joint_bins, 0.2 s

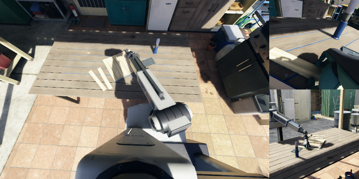R joints -22 69 194 -38 -49 108, 760 202 -1, 27 28 -92, 54 -84 -9, 14, tips 17 23 104, 17 72 104, 7 32 72, -8 28 66, -17 30 58. Torso joints 690. Base. Camera 9 173 884, 36 1 -93, 3 -100 0

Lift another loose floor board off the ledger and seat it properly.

128 129 127 128 127 127 0 128 128 128 128 128 128 128 129 126 128 128 128 128 128 127 128 128 128 128
